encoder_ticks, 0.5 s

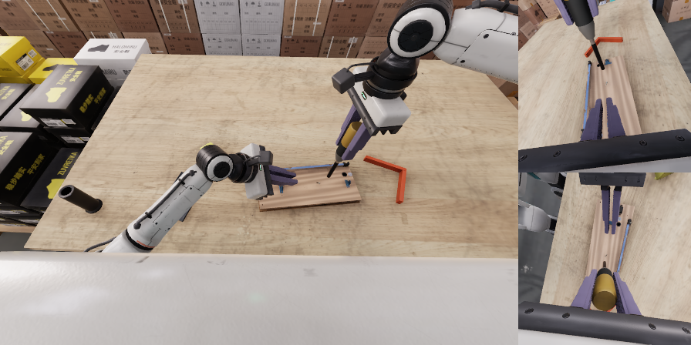R joints 88 47 -87 108 89 -92 -37, 443 -200 207, 1 0 -100, 99 14 1, 34. L joints 18 13 -41 103 44 -64 139, 430 -89 76, 24 -71 -66, -97 -17 -16, 10. Torso joints 398. Base. Camera 139 1 592, 52 1 -86, 1 -100 0
3049,2581,1059,3273,3059,1007,1623,34,2250,2192,1579,3218,2551,1325,3626,10,398,0,0,2048

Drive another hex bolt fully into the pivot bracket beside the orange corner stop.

3014,2715,1060,3296,3040,1029,1600,24,2308,2360,1557,3360,2561,1150,3535,10,401,0,0,2048
